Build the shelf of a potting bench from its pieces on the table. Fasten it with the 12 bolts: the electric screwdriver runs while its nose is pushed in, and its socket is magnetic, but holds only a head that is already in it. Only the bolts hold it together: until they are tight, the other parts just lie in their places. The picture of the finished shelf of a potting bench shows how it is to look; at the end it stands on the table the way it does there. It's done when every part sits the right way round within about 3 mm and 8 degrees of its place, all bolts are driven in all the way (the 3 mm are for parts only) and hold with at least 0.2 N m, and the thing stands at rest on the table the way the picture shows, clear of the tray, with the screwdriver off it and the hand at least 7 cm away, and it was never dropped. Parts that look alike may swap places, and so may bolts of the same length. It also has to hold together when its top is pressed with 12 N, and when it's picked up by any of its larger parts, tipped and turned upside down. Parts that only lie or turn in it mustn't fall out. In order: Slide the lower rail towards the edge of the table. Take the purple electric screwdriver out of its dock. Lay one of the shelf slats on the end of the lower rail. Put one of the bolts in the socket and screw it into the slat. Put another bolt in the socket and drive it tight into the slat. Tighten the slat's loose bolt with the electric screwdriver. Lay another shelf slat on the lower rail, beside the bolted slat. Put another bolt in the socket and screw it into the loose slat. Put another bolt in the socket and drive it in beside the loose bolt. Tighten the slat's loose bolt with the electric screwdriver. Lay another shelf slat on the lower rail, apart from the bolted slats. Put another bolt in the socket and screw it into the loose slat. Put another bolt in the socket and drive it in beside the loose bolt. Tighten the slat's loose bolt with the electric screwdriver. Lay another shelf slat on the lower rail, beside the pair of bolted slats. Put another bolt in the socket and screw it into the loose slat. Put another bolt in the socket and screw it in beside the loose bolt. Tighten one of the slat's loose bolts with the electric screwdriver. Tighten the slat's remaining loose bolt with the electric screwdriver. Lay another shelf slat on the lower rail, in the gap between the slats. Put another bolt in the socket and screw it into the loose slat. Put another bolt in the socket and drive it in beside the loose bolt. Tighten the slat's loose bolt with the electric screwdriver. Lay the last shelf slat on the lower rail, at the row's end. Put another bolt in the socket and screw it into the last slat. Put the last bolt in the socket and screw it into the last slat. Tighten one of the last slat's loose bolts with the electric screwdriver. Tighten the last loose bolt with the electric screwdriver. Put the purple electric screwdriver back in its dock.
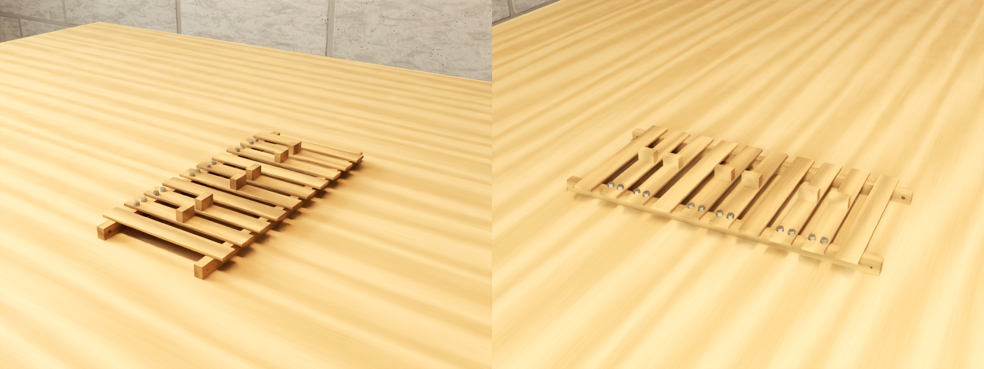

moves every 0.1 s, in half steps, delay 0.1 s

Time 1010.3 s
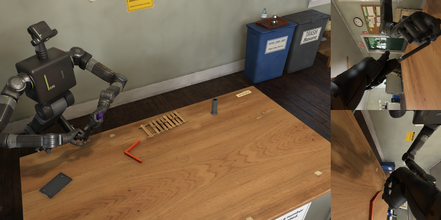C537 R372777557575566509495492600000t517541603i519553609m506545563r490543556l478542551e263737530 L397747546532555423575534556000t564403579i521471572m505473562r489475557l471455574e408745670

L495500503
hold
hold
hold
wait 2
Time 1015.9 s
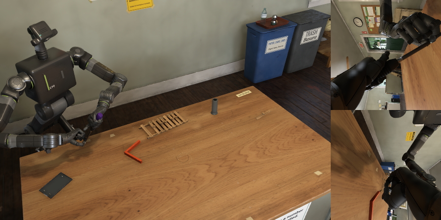C537 R372777557575566509495492600000t517541603i519553609m506545563r490543556l478542551e263737530 L397747545532556423575534556000t564403579i521471572m505473562r489475557l471455574e408745670

hold
hold
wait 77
R496504500 L505496497
R490516499499500503500 L516496488
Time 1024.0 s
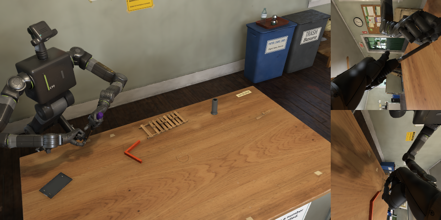C537 R372777557575566509495492600000t517541603i519553609m506545563r490543556l478542551e263737530 L398746545532555423575534556000t564403579i521471572m505473562r489475557l471455574e409744670

R476524482500500512500 L531496477
R464524458497502523500e494480494 L545496467
R453524435497502532500 L548496467
R451524424496502537500 L542496476
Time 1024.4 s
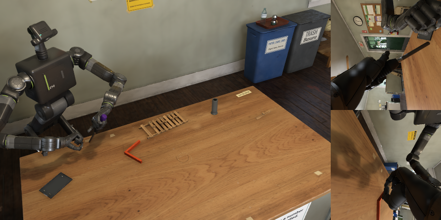C537 R367782551568573508497493600000t517541604i519553609m506545563r490543556l478542551e262736529 L405746540532556423575534556000t564403579i521471572m505473562r489475557l471455574e408742666

R449530421498504540500 L525498488
R451530424497504539500
R451532424497504539500 L502494503
R452530421495502540500e533490493 L500494504
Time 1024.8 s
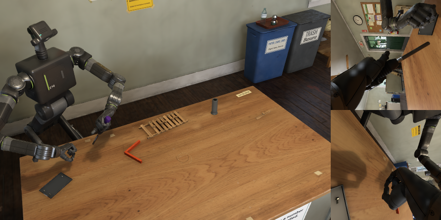C537 R356789535547588506500493600000t517541604i519553609m506545563r490543556l478542551e263732528 L409747537532556423575534556000t564403579i521471572m505473562r489475557l471455574e407741662

R454532420495502540500
R456530419495504540500
R455532422495504540500
R457530426495504540500
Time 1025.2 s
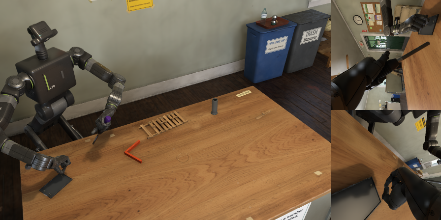C537 R346796519523597503504496600000t517541603i519553609m506545563r490543556l478542551e270731527 L409746537532556423575534556000t564403579i521471572m505473562r489475557l471455574e407741662

R460528435497502534500
R468524449496502525500
R479520468496500516500
R490518487
